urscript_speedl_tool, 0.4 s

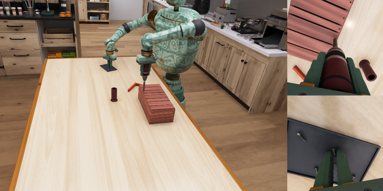R -245 799 1830, 0 100 0, 92 0 -39, 8. L 51 576 1249, 0 100 0, -92 0 -38, 34. Base. Camera 1575, 4 51 86, 100 -7 0

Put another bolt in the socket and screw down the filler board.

speedl(in_tool([0.001, 0.000, -0.001, 0.00, 0.00, 0.00]), a=5) # right
rq_move(244) # right
speedl(in_tool([0.000, 0.000, 0.000, 0.00, 0.00, 0.00]), a=5) # left
rq_move(255) # left
set_base([0.000, 0.000, 0.000])
